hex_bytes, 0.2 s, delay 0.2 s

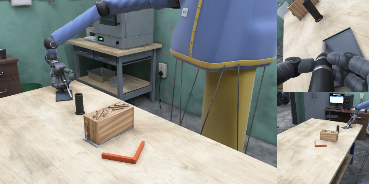R -427 542 1486, 51 45 -73, -78 60 -18, 16, tips 0 -24 159, 15 16 158, -15 13 160. Base. Camera 593, 0 37 93, 100 0 0

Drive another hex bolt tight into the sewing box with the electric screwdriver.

800800800800800800FF680080080080080180C800800800800800800
